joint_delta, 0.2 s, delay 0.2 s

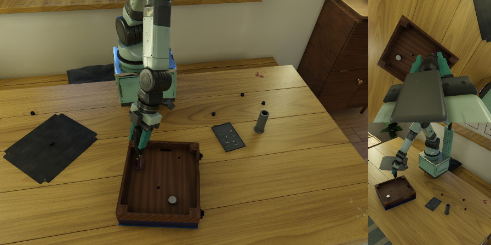R joints -22 28 -21 123 -27 22 85, 441 -69 226, 22 -31 -92, -83 -55 -1, 38. Camera 1063 -76 973, -66 17 -73, 20 98 5

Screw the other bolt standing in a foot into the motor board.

R499504498502499493503490
